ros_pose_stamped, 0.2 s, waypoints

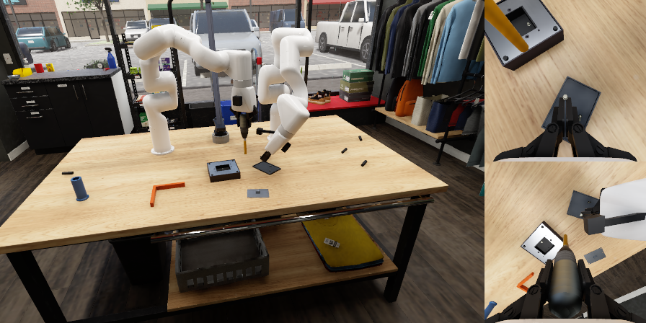R 399 75 243, 1 0 -100, 66 75 1, 36. L 403 170 68, -28 -49 -83, -85 52 -2, 2. Camera 1522 -112 629, -88 14 -45, 17 98 -4
right_pose: {position: {x: 0.3990, y: 0.0750, z: 0.2432}, orientation: {x: 0.355, y: 0.935, z: 0.001, w: 0.005}}
right_gripper: {position: 0.0358}
left_pose: {position: {x: 0.4032, y: 0.1703, z: 0.0680}, orientation: {x: 0.465, y: -0.835, z: 0.150, w: 0.253}}
left_gripper: {position: 0.0020}

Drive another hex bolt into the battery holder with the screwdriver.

right_pose: {position: {x: 0.3991, y: 0.0749, z: 0.2443}, orientation: {x: 0.355, y: 0.935, z: 0.001, w: 0.005}}
right_gripper: {position: 0.0002}
left_pose: {position: {x: 0.4005, y: 0.1695, z: 0.0691}, orientation: {x: 0.504, y: -0.790, z: 0.200, w: 0.287}}
left_gripper: {position: 0.0000}
